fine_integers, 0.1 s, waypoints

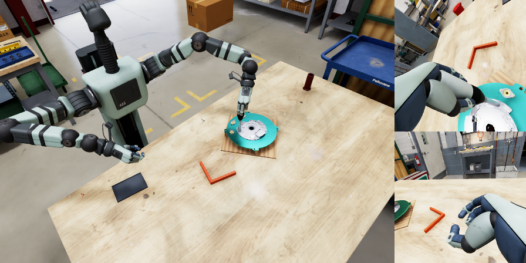R 466 -127 223, 5 84 -55, 100 -6 -1, 8, tips 15 25 90, 15 54 91, 6 36 62, -9 34 55. L 559 364 197, -1 -4 -100, -57 82 -3, 27, tips 11 -19 104, 20 -59 105, 6 -59 106, -9 -36 47. Base. Camera 1124 -329 983, -56 41 -72, 65 75 -7
46574,-12743,22302,-16780,-15776,-9007,785,1470,2467,9042,1484,5397,9149,571,3627,6169,-874,3385,5537,55865,36406,19743,9339,-29793,606,2716,1138,-1922,10408,1964,-5890,10528,565,-5906,10563,-859,-3627,4686,0,0,0

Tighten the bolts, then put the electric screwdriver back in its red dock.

46677,-12600,22331,-16695,-15650,-9038,840,1625,2542,9048,1482,5387,9152,572,3629,6182,-876,3385,5547,56038,36434,21194,9357,-29741,537,1189,1247,-4873,9305,1708,-4382,10123,540,-4416,10048,-849,-3458,4822,1,-42,-3
